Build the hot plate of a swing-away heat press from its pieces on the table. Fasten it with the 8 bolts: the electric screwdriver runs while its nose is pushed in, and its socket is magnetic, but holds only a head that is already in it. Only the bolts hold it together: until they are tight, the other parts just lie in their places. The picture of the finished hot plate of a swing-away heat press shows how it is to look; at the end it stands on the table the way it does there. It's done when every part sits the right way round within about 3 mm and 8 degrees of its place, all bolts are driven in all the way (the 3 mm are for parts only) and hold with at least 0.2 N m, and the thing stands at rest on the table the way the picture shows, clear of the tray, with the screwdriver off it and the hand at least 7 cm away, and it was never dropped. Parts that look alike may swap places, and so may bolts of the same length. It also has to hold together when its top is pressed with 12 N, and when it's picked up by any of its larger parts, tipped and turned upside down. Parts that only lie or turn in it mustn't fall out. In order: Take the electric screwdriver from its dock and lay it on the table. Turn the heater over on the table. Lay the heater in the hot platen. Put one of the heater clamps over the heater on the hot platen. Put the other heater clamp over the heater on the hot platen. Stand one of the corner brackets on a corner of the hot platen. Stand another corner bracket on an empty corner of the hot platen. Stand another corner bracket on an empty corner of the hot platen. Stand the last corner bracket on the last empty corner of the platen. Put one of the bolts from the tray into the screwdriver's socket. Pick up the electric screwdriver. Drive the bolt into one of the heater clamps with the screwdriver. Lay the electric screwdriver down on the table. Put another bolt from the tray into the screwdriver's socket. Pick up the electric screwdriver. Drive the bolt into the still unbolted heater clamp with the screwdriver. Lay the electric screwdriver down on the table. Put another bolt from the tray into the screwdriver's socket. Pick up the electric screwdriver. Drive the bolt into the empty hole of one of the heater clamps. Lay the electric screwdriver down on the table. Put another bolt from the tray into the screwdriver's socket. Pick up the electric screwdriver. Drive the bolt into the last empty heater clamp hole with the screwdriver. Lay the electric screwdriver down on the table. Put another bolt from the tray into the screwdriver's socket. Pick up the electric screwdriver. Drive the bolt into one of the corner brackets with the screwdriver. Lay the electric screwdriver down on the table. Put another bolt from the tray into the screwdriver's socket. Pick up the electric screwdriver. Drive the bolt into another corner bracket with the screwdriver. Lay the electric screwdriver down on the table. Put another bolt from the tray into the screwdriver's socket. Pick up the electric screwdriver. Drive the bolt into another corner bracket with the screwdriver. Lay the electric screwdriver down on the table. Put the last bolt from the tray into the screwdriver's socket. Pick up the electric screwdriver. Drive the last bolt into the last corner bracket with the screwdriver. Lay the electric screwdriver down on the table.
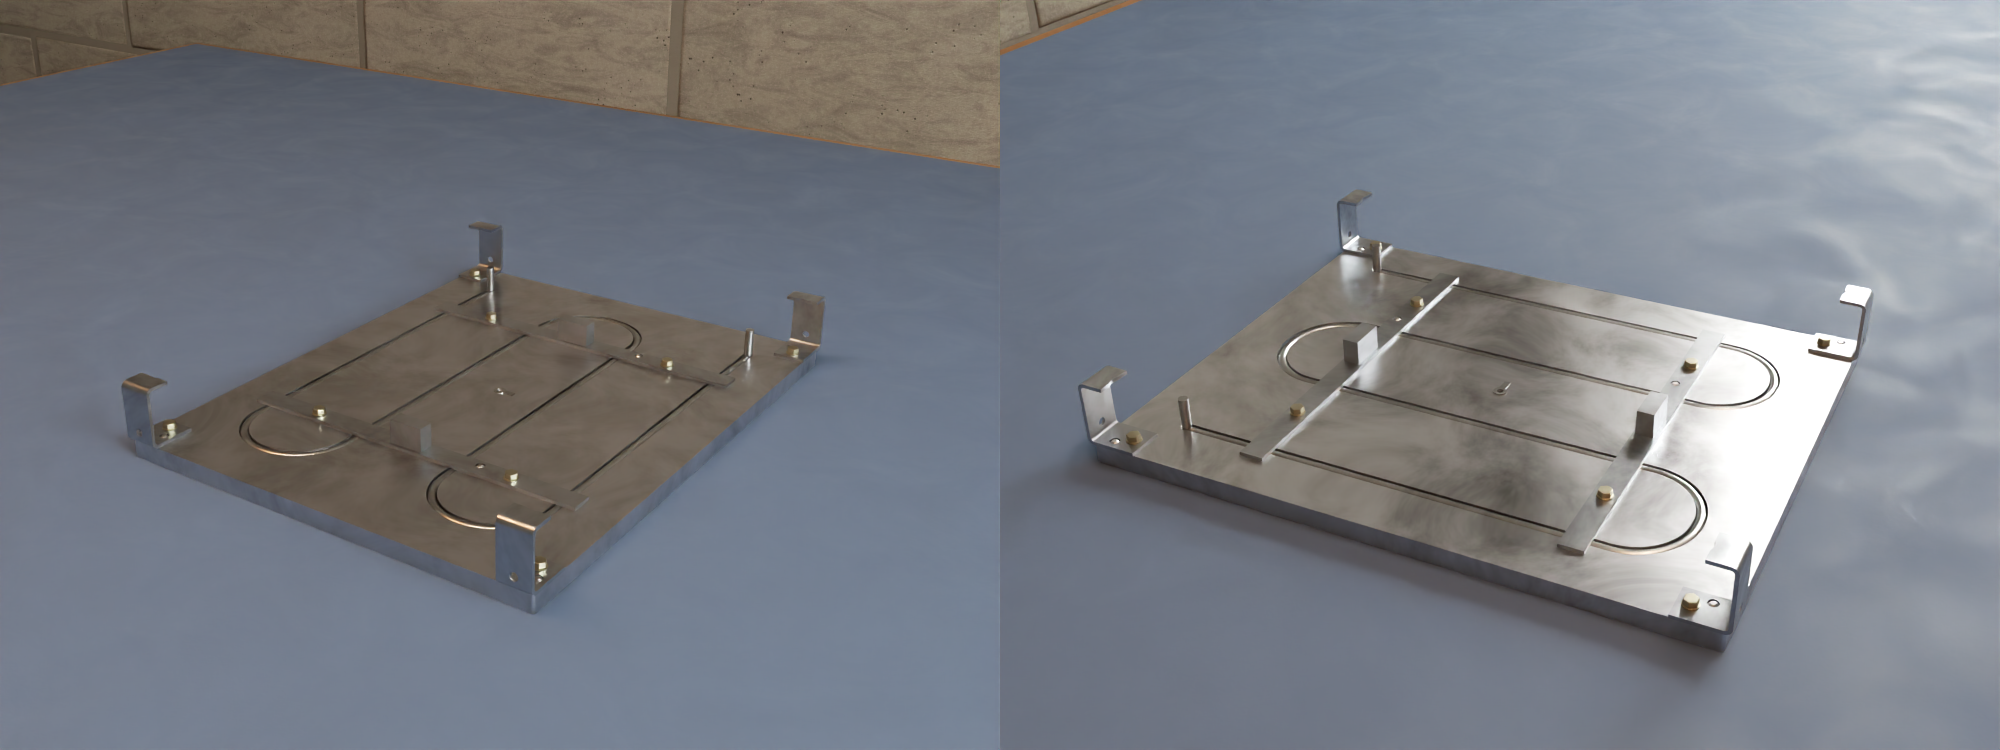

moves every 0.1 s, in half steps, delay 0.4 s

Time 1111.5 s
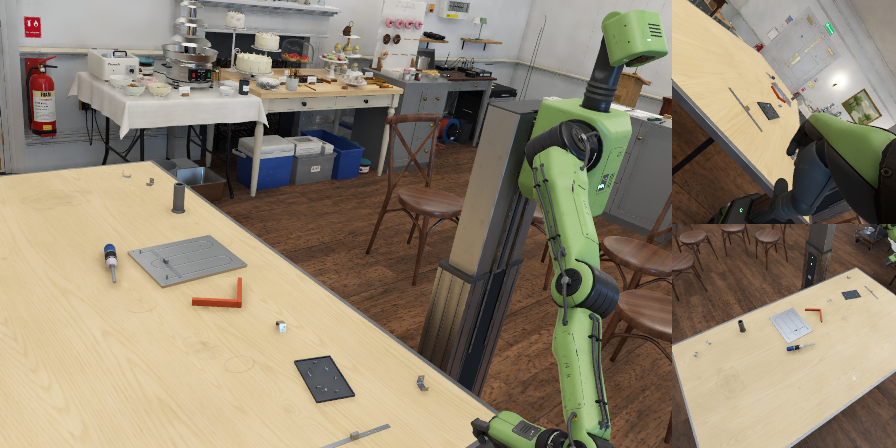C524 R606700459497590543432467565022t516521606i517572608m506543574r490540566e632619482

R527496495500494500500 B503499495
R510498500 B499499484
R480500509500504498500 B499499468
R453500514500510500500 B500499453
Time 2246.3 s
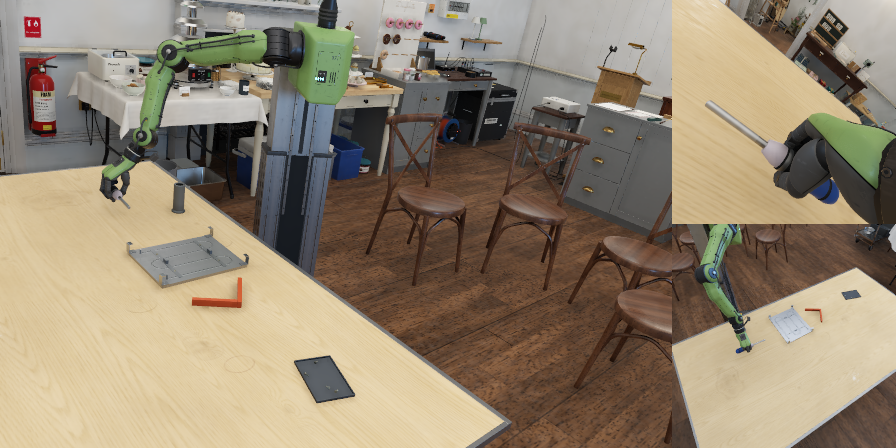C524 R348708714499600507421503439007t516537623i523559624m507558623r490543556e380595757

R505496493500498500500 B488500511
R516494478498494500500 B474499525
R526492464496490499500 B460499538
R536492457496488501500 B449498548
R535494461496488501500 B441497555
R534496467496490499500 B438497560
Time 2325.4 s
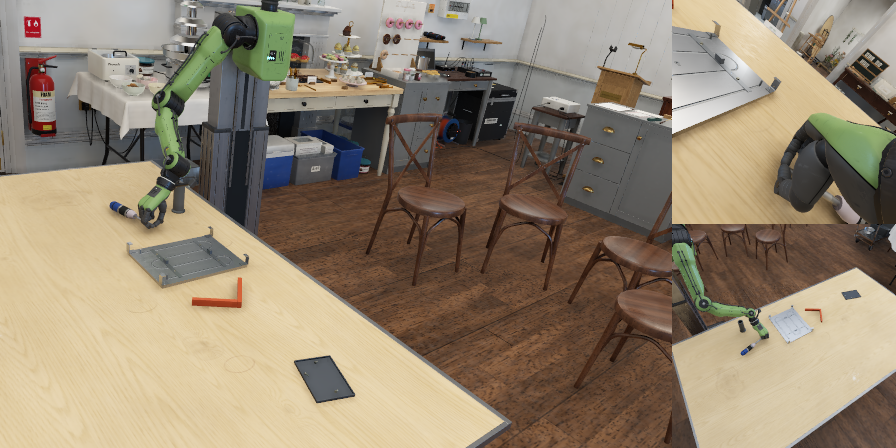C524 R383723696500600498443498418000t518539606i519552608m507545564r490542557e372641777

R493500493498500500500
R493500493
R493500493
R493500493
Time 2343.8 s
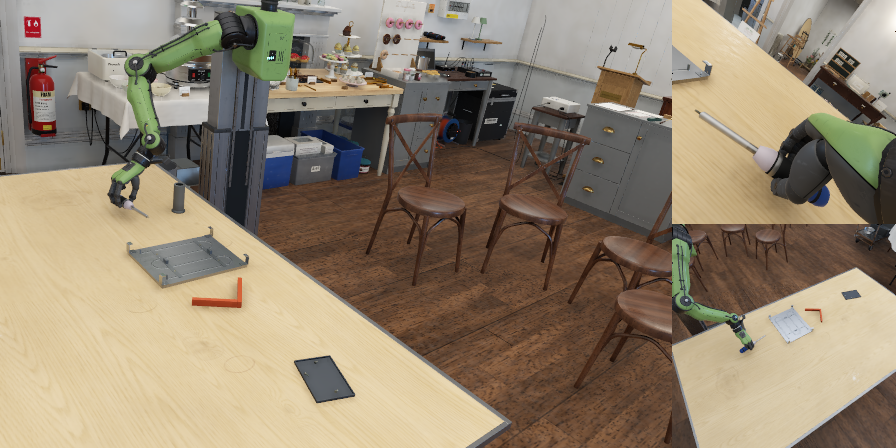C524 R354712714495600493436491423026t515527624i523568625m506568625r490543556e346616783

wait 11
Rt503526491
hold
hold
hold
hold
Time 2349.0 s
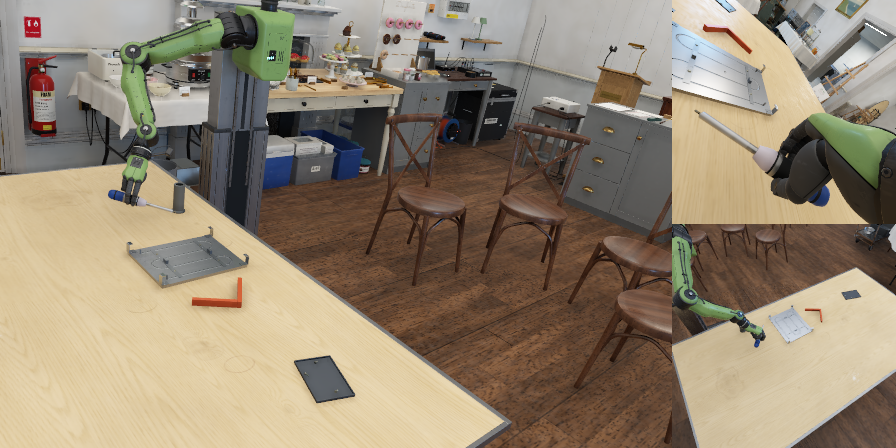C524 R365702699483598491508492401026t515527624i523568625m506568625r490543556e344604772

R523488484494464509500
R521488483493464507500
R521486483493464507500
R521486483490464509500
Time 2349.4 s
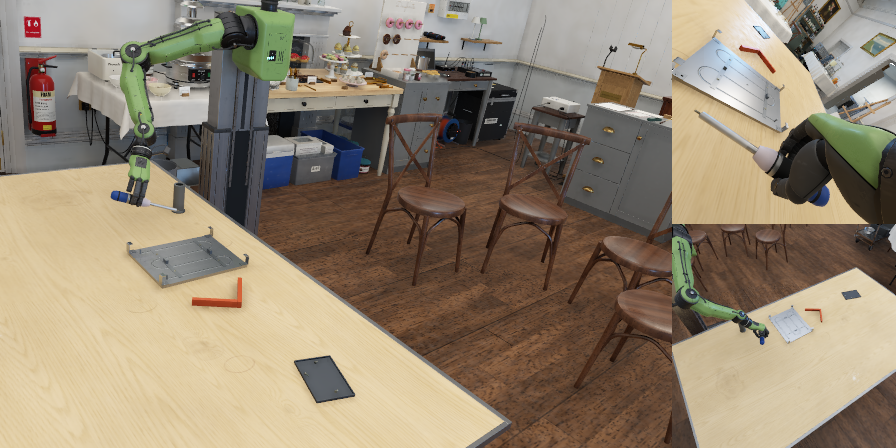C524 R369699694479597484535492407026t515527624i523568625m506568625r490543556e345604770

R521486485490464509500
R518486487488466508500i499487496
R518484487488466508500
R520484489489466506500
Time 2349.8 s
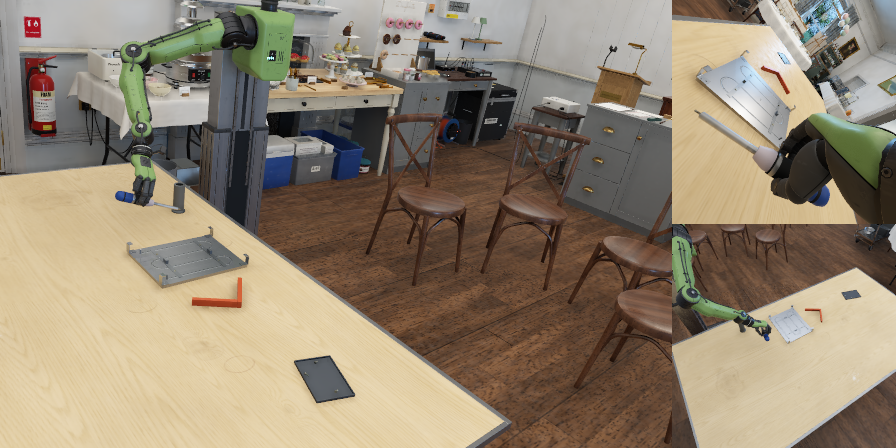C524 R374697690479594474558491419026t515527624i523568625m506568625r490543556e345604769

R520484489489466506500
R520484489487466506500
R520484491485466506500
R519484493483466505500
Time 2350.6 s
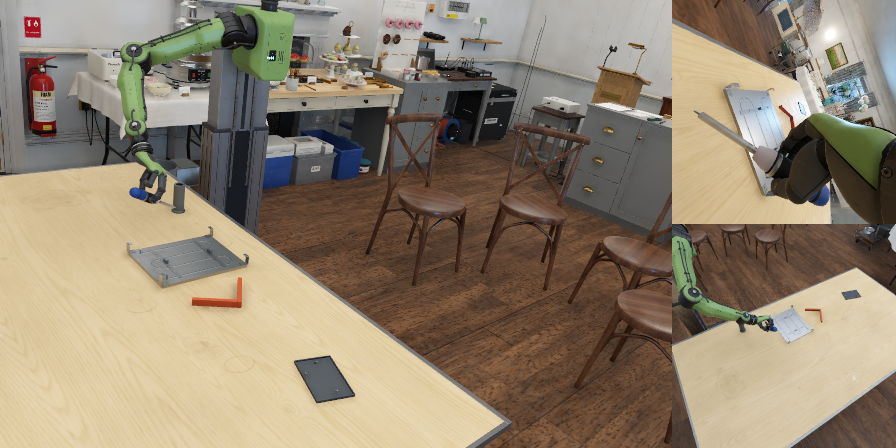C524 R382691683489585449591488460026t515527624i524568625m506568625r490543556e346603767

R516482501479470503500
R517484505478470500500
R519482507478470498500
R515484509480476499500
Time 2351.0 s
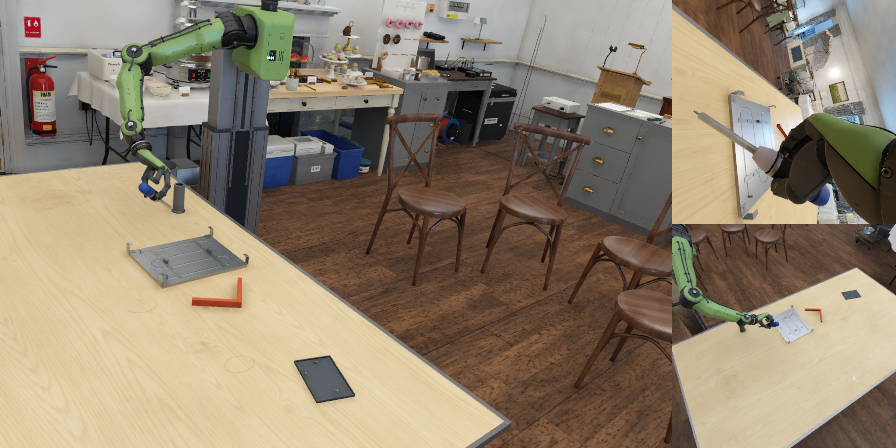C524 R386687682500577437598487484026t515527624i524568625m506568625r490543556e347604767

R511488506484482497500
R507490507488484498500m499486494
R507490507488486498500
R507490507486486498500
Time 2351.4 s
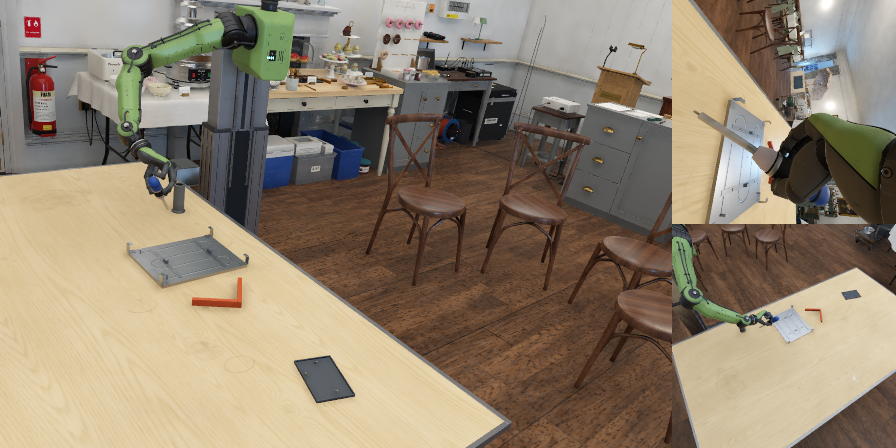C524 R390683682515567427599486507026t515527624i524568625m506568625r490543556e347606767

R509490508486488498500
R509490510488488498500t501526491
R506490511489488496500
R504492511487488496500
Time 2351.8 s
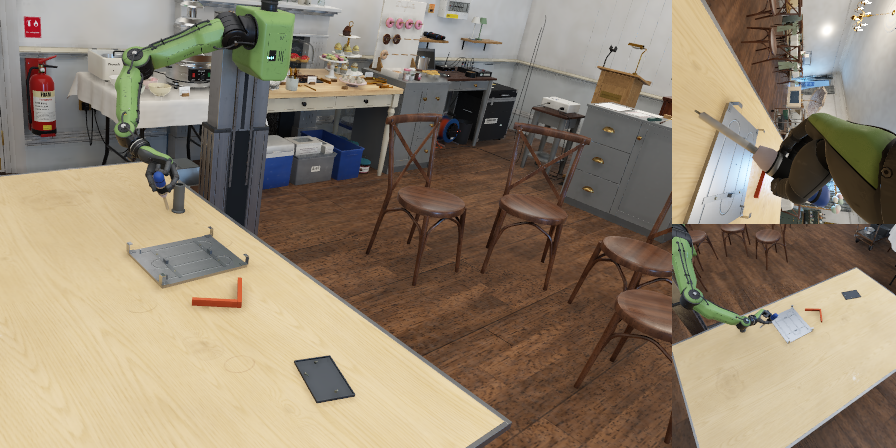C524 R392681683524559423597486520026t515527624i524568625m505567624r490543556e348607768

R504492513485488495500
R506492515487488496500
R506492515487488496500m500487495
R506492515487488496500
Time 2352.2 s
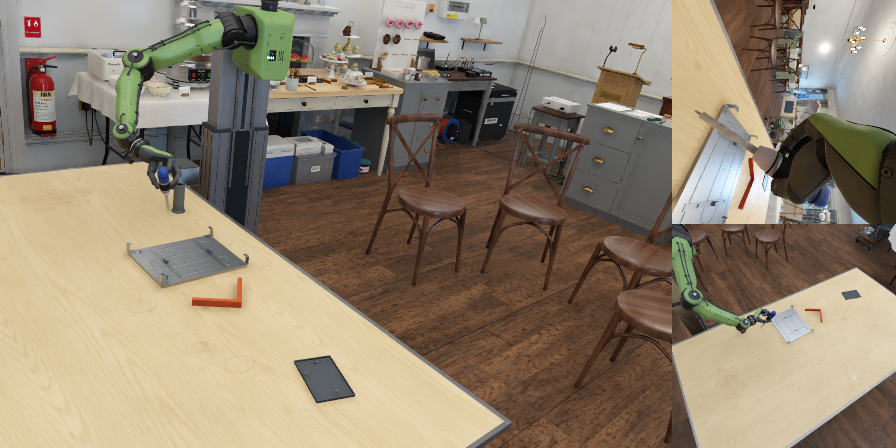C524 R394679685533551421594486530025t515527624i523568625m505567624r490543556e348609768

R503494517485490493500
R503494517485490493500
R503494519485490493500
R504496521485492493500
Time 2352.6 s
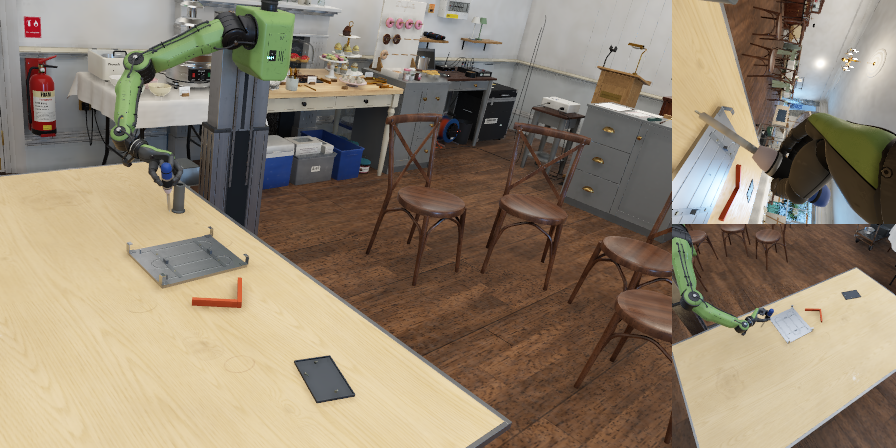C524 R395677688541542419591487539025t515527624i523568625m506567624r490543556e349611770

R503498521485494493500
R501498520487494494500
R501500520487494494500
R501500516491496494500
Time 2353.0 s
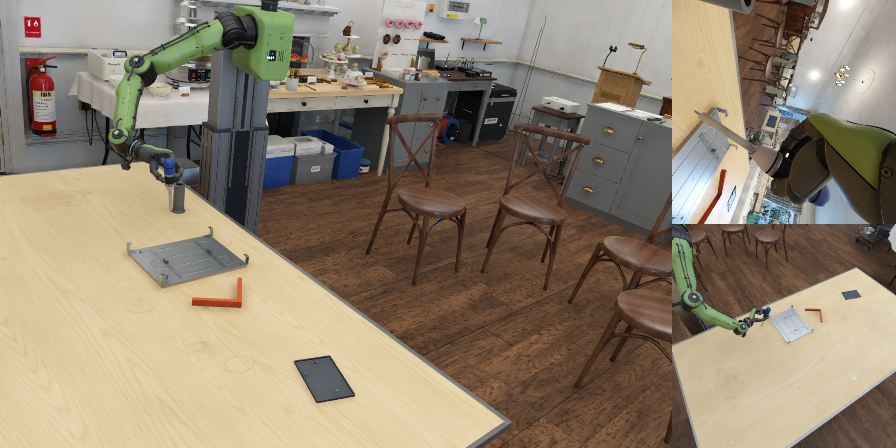C524 R396676691549531418587488547025t515527624i524568625m506567624r490543556e349613771

hold
hold
hold
hold
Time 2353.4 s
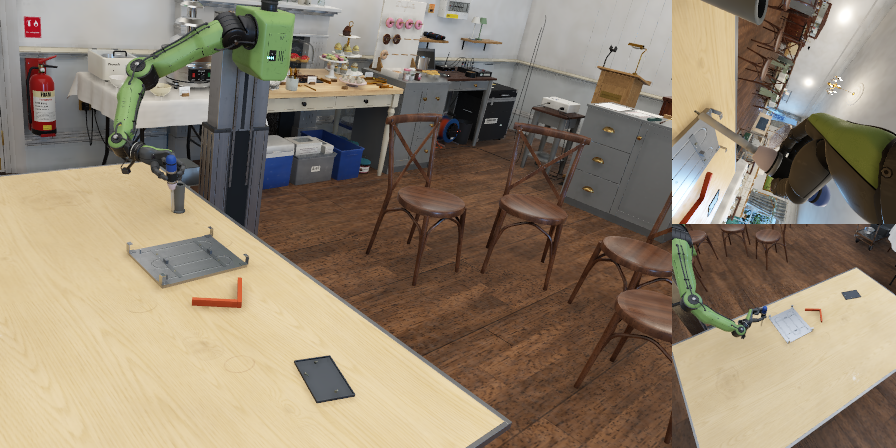C524 R396676695553520418585488552025t515527624i524568625m506567624r490543556e350617774

hold
B500500501
R508496501 B500500510
R525492498500498500500 B500500526
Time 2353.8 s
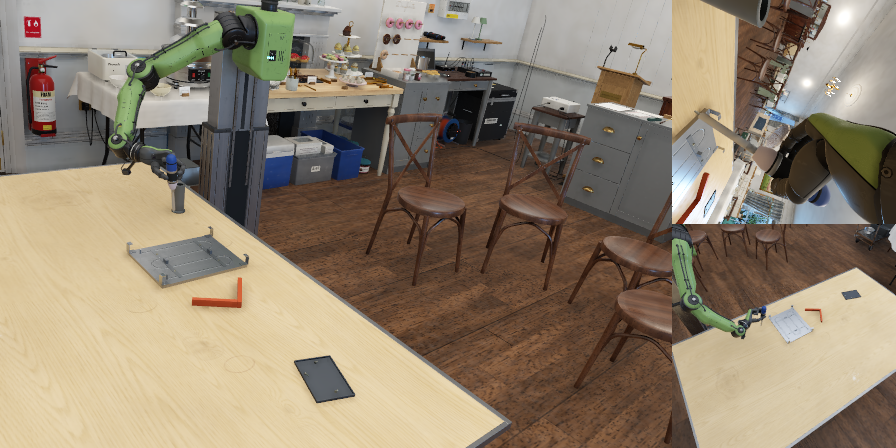C524 R396676696554519418584488552025t515527624i524568625m506567624r490543556e350617774

R549484498500496502500 B500500541
R557480500500494502500 B500500544
R536486502t500526491 B500500533
R492502501500500500500
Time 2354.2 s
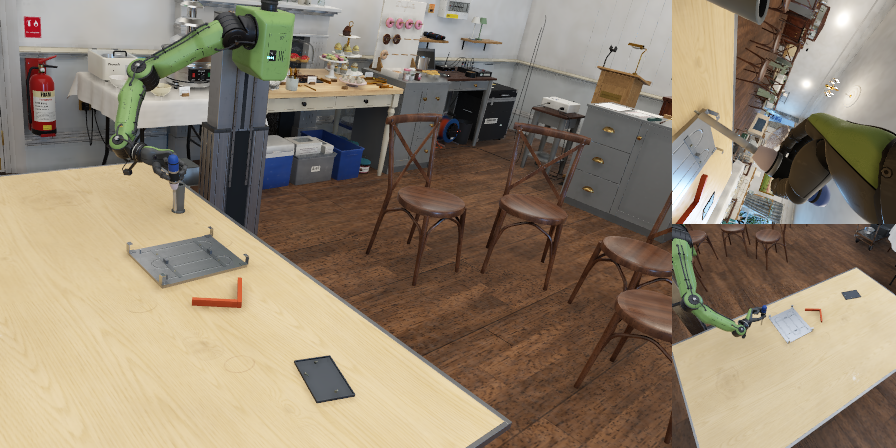C524 R400675695555519419583488554025t515527624i524568625m506567624r490543556e351617773

R454514498500504498500
R443516498500504498500t501526491
R462510499
R484506499498502500500
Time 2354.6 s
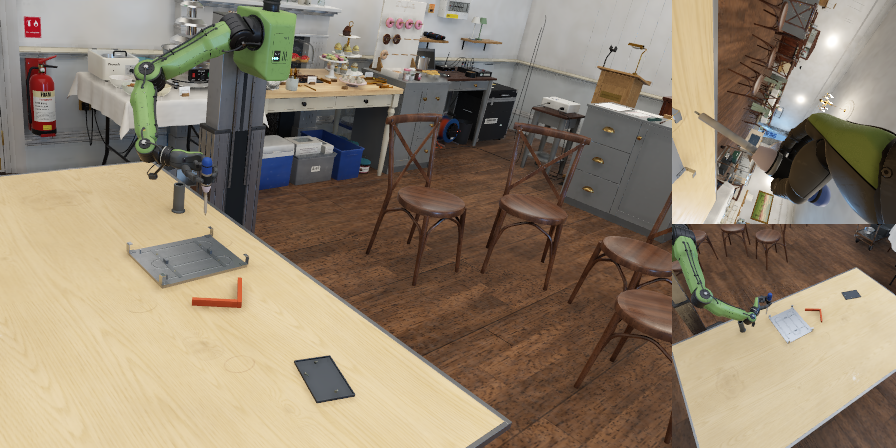C524 R425673692566520427575489565025t515527624i524568625m506567624r490543556e359616763

hold
hold
hold
hold
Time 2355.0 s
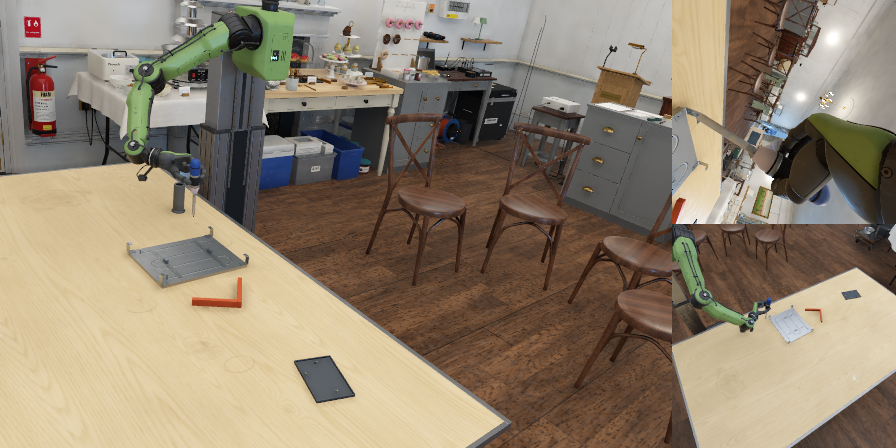C524 R415675692564519425577488563025t515527624i524568625m506567624r490543556e359617764

hold
hold
hold
R500498502
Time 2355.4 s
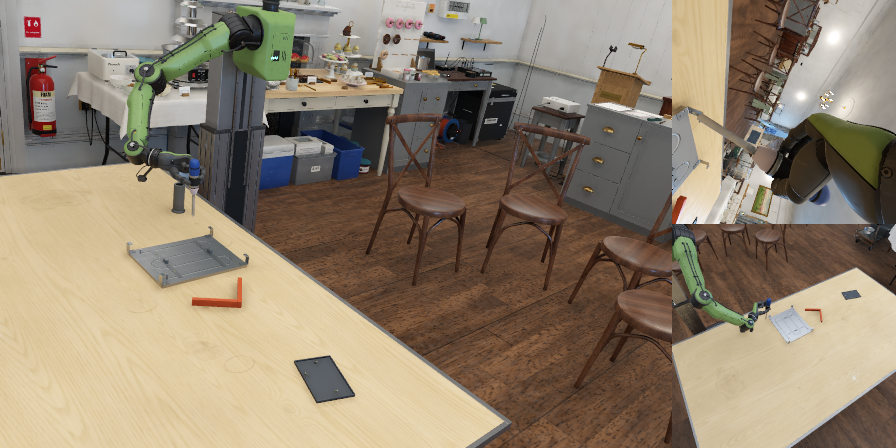C524 R414676692563519425577488562025t515527624i524568625m506567624r490543556e360618764

hold
hold
hold
hold
Rt502526491
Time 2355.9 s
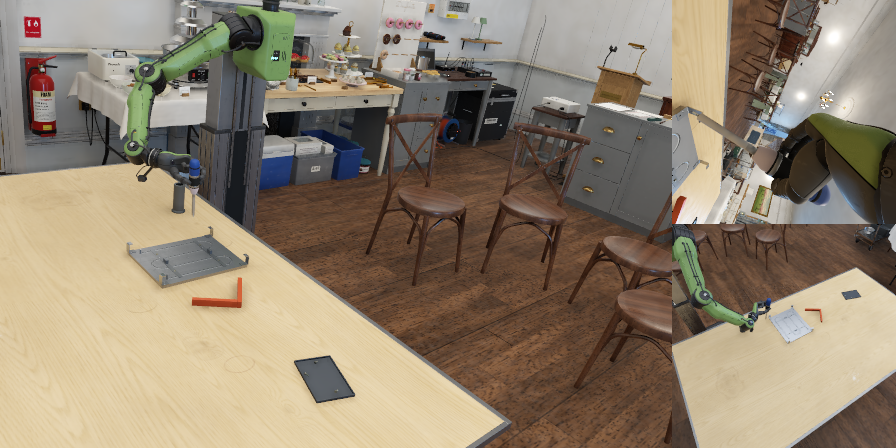C524 R414676692563519425577488562025t515527624i524568625m506567624r490543556e360618764

hold
hold
hold
hold
hold
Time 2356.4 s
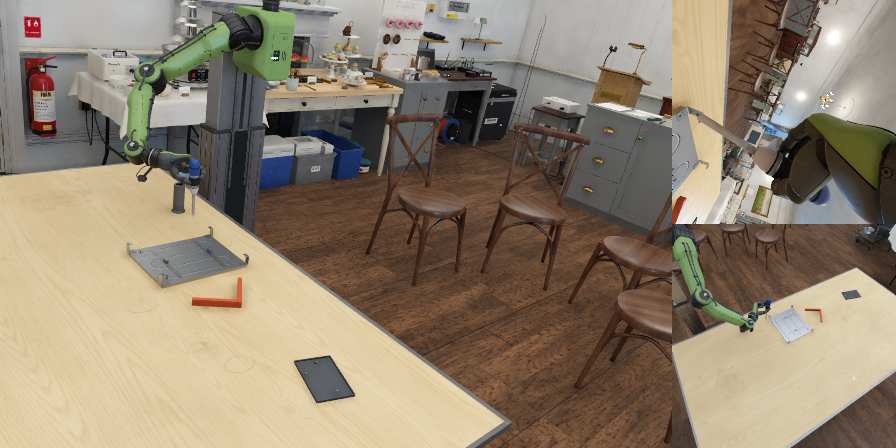C524 R414676692563519425577488562025t515527624i524568625m506567624r490543556e360618764

hold
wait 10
Rm500487495
hold
hold
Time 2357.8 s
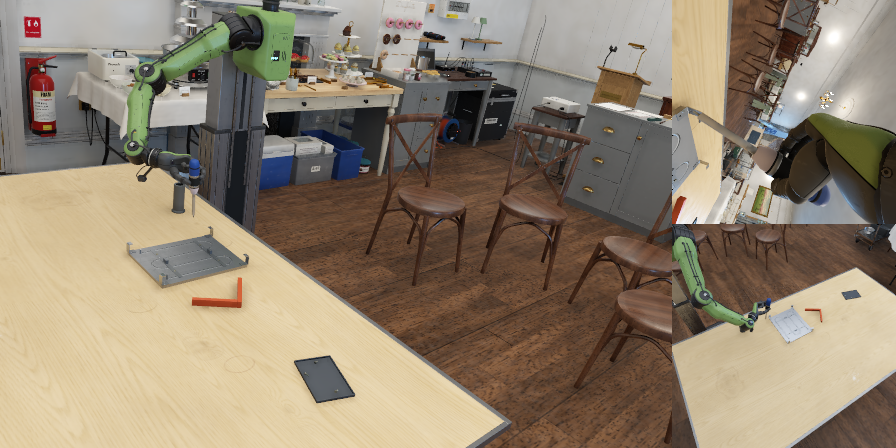C524 R414676692563519425577488562025t515527624i524568625m506567624r490543556e360618764

hold
hold
hold
hold
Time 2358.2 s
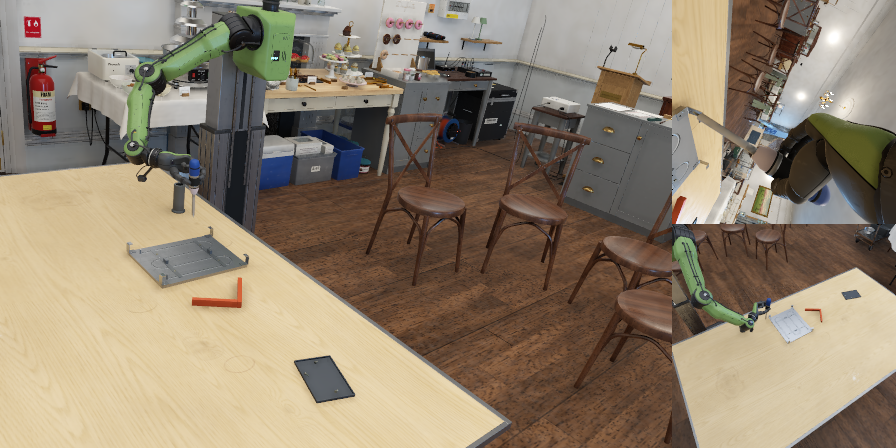C524 R414676692563519425577488562025t515527624i524568625m506567624r490543556e360618764

hold
hold
hold
hold
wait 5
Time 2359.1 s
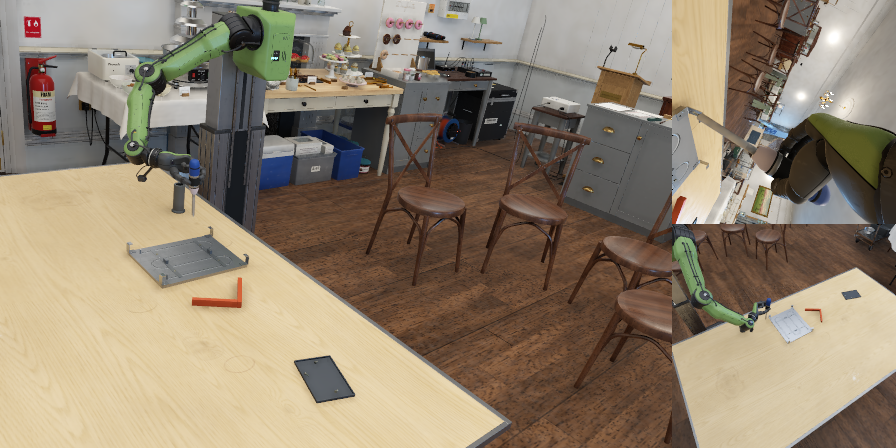C524 R414676692563519425577488562025t515527624i524568625m506567624r490543556e360618764

hold
hold
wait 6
R503500494500504500500
R506504487502508502500
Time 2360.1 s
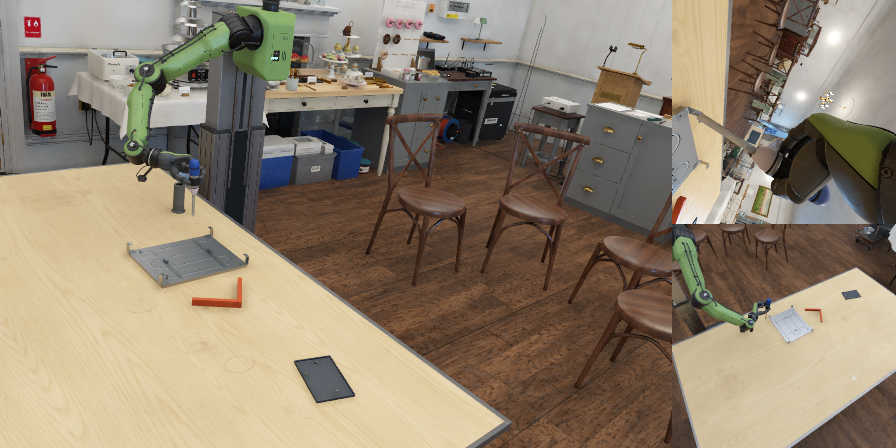C524 R414676692563519425577488562025t515527624i524567625m506567624r490543556e360618764

R514510476502514502500
R522514469502518502500
R529520471501522504500
R537524476503522505500
R537524488501520504500
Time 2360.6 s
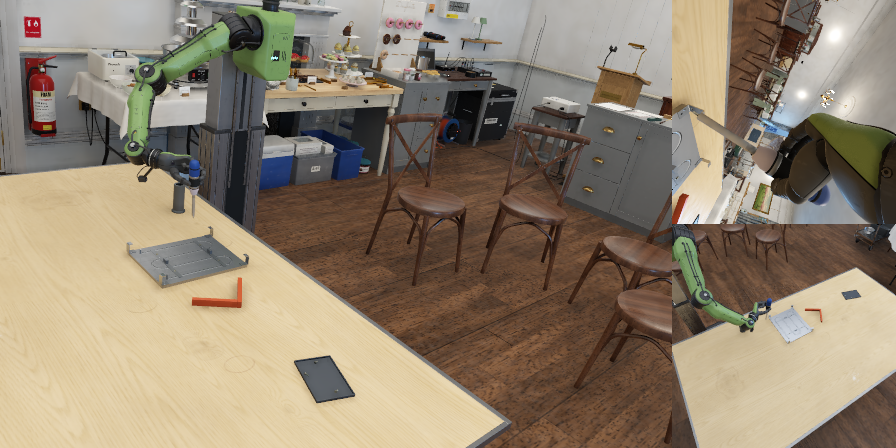C524 R415676691562519424579488561025t515527624i524567625m506567624r490543556e360618764

R533520498499514504500
R528518503499510504500
R522514504500508502500
R515512505500506502500
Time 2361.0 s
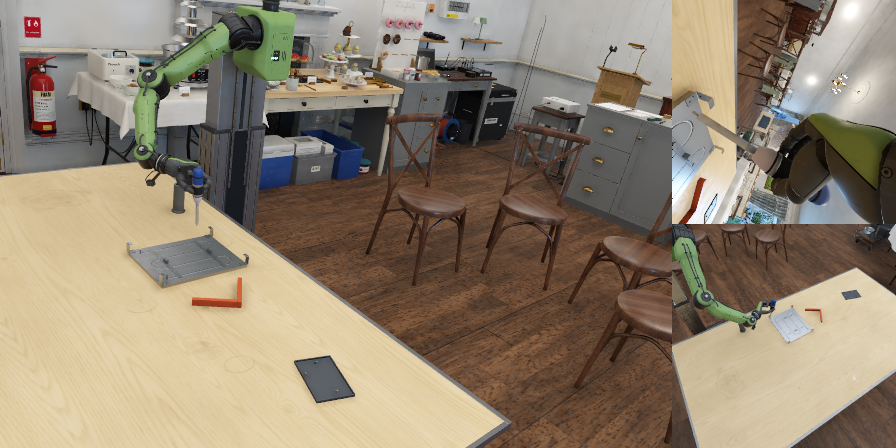C524 R420680684550522416587490549025t515527624i524567625m506567624r490543556e363623765

R511508504500504502500
R507506505
hold
hold
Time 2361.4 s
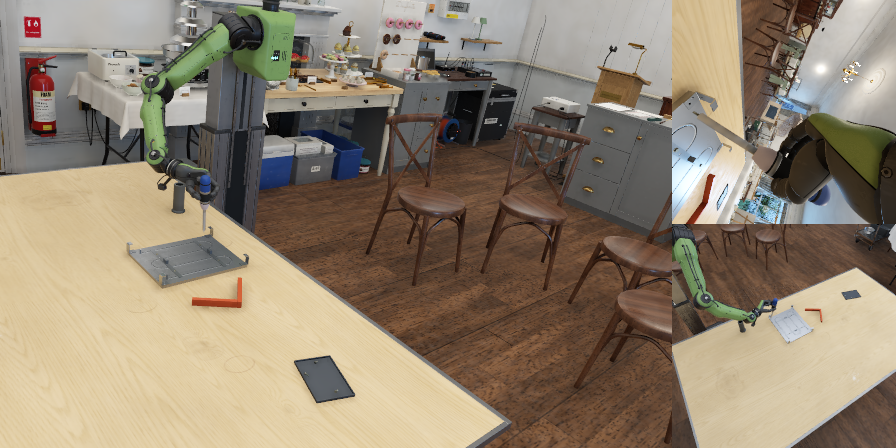C524 R425685684541523412591492541025t515527624i524567625m506567624r490543556e365627768

hold
hold
hold
hold
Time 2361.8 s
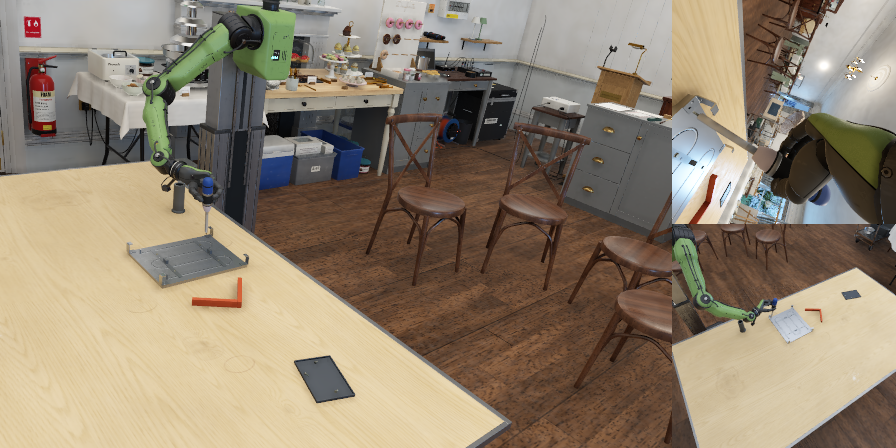C524 R427686685539523411592493539025t515527624i524567625m506567624r490543556e366628769

Rt502526490
hold
hold
Rt502526491
Ri498487496
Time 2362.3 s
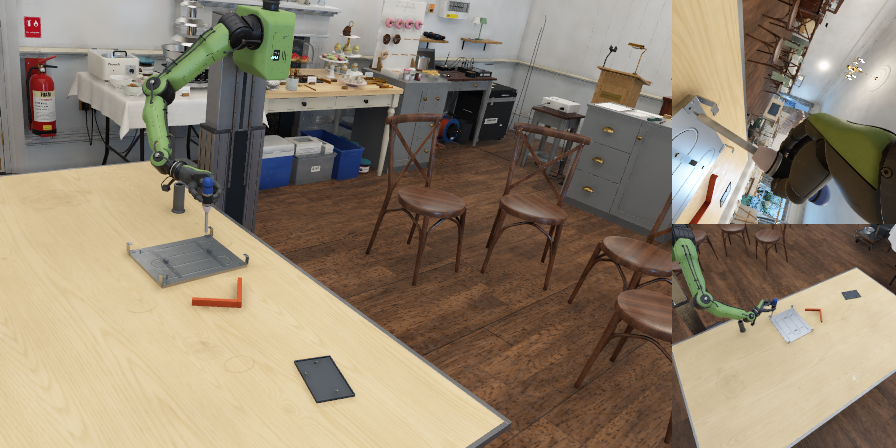C524 R427686685539523411592493539025t515527624i524567625m506567624r490543556e366628769

hold
hold
hold
hold
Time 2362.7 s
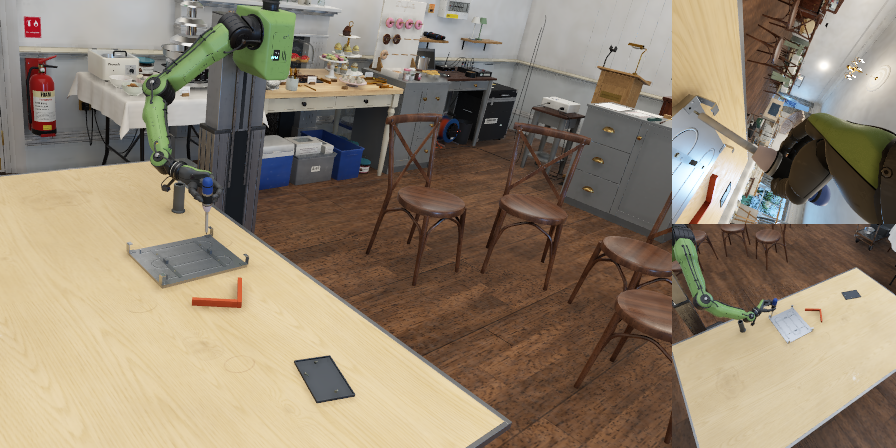C524 R427686685539523411592493539025t516528623i524568625m506567624r490543556e366628769

hold
hold
hold
hold
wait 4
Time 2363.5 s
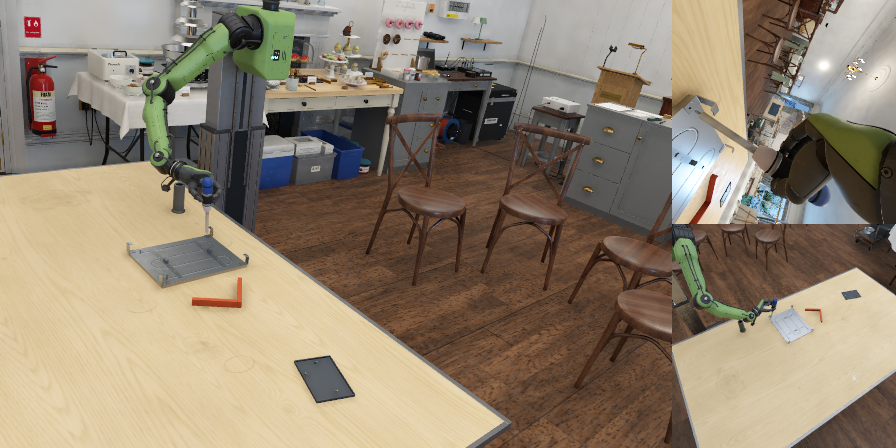C524 R427686685539523411592493539025t516527624i523568625m506567624r490543556e366628769

hold
Rt501526491
hold
hold
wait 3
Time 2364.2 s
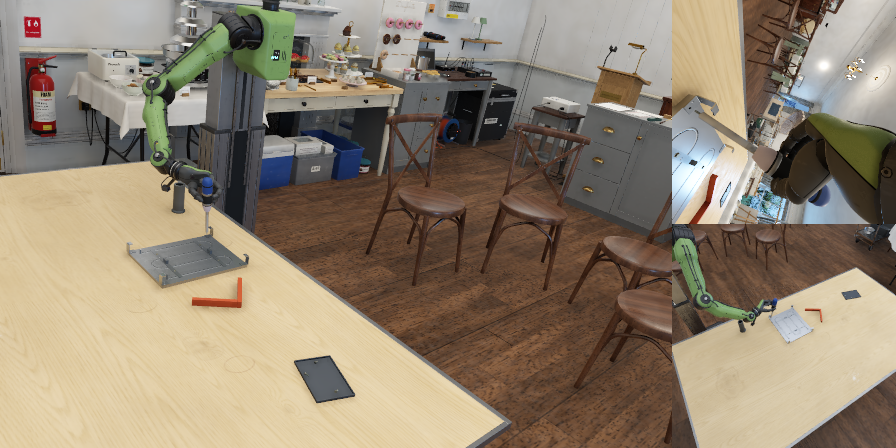C524 R427686685539523411592493539025t516527624i523568625m506567624r490543556e366628769

hold
hold
hold
hold
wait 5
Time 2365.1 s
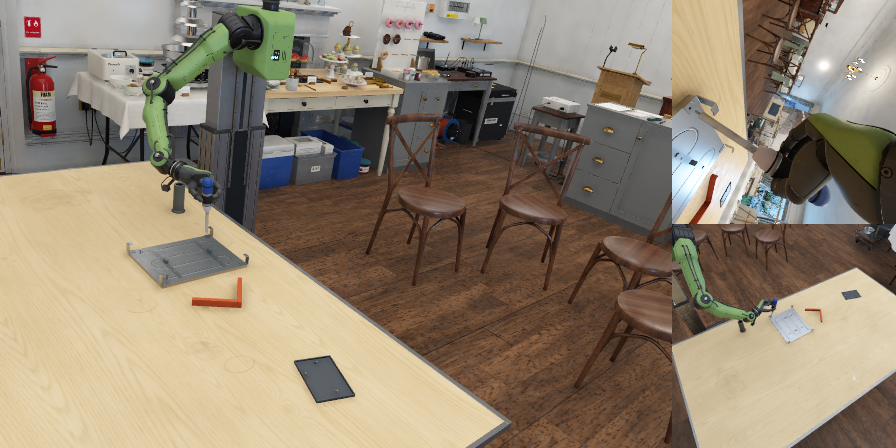C524 R427686685539523411592493539025t516527624i523568625m506567624r490543556e366628769

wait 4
R504504499500502502500
R509510497501506506500
R510512500501506506500
R506508501501504504500t500526491
R502504500
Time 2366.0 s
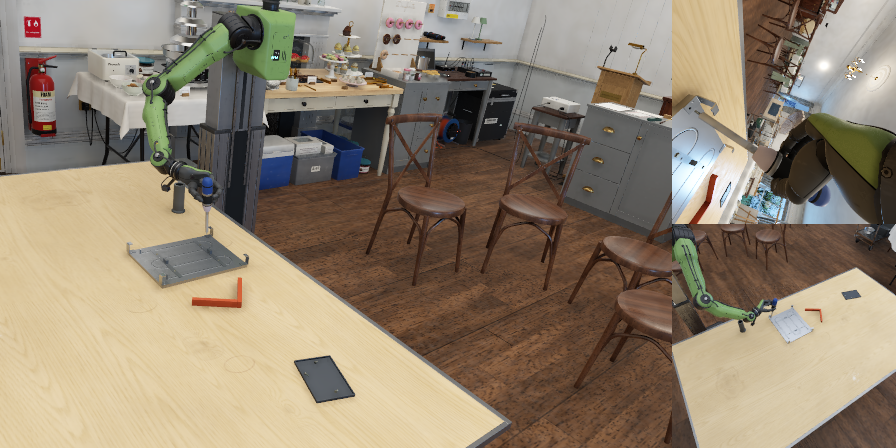C524 R427686685539523411592493539025t516527624i523568625m506567624r490543556e366628769

R500502500500500500500t501526491
hold
hold
hold
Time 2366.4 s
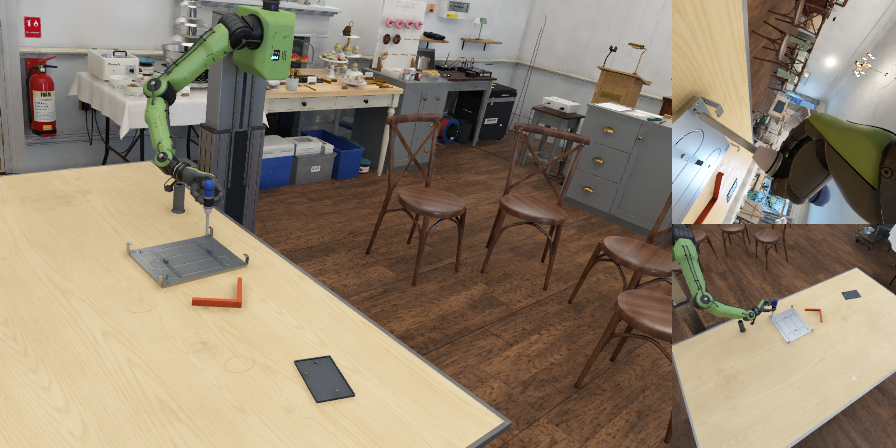C524 R428688684535524410594496535025t515527624i523568625m506567624r490543556e366629770

Ri499487497
hold
hold
Ri499487496
hold
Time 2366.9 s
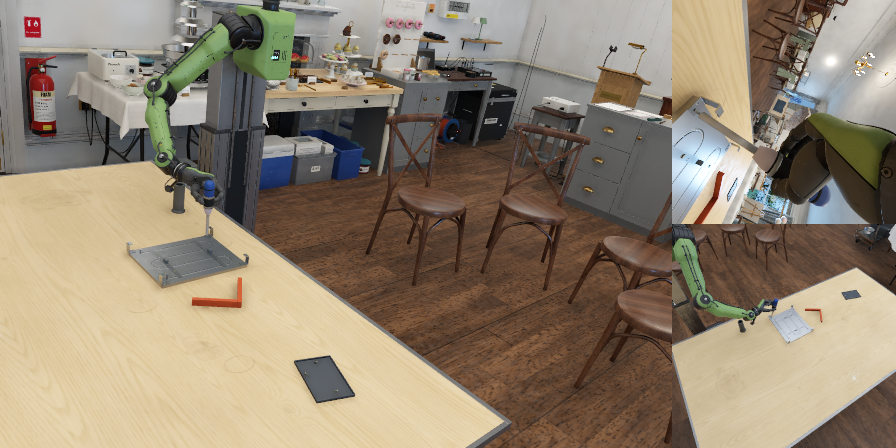C524 R428688684535524409594495535025t515527624i523568625m506567624r490543556e367630770

R498500500
R498498500500498500500
R498496502
R500494500500496500500
R500492500
R502492498
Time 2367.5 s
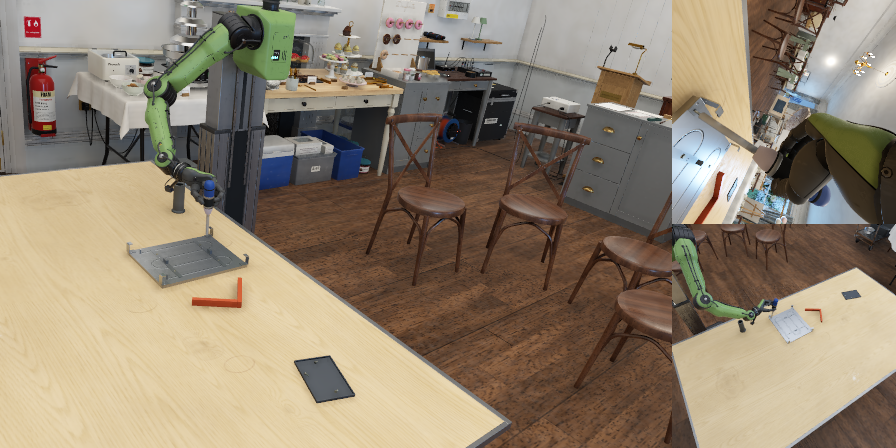C524 R428688684535524409594495535025t515527624i524568625m506567624r490543556e367630770

hold
hold
hold
hold
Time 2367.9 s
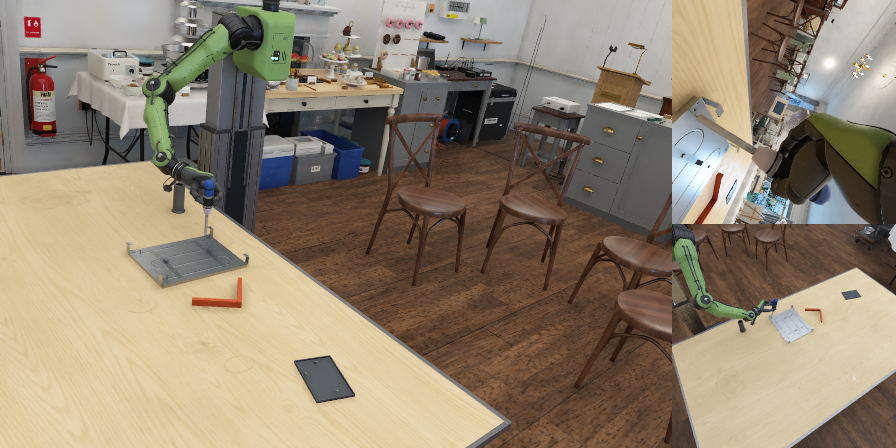C524 R428687684536525410593495536025t515527624i524567625m506567624r490543556e366629769

hold
Rt502526491
hold
hold
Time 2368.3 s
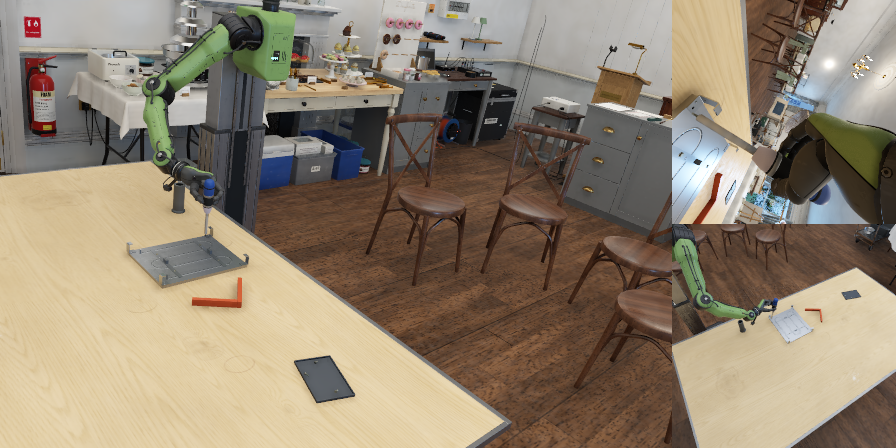C524 R428687684537525410593495537025t515527624i524567625m506567624r490543556e365629769

R500498502
hold
hold
hold
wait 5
